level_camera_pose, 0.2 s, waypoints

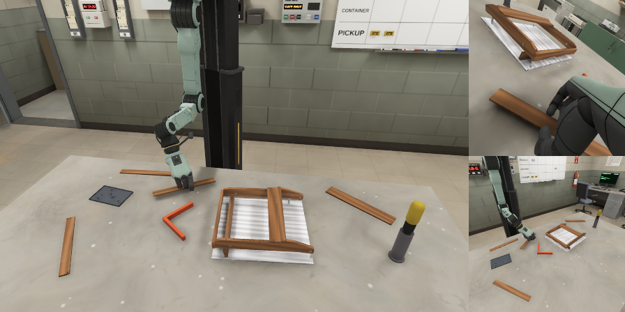R -202 756 975, 12 99 9, 37 4 -93, 12, tips 22 34 129, 23 76 131, 8 53 78, -14 50 70. Base. Camera 768, -1 53 85, 100 1 0
R450689494512599509537504407012t500500500i500500500m500500500r500500500 B500500500

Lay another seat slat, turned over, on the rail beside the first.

R450687494512599509537504407000t500506498i501494498m500501498r500501498
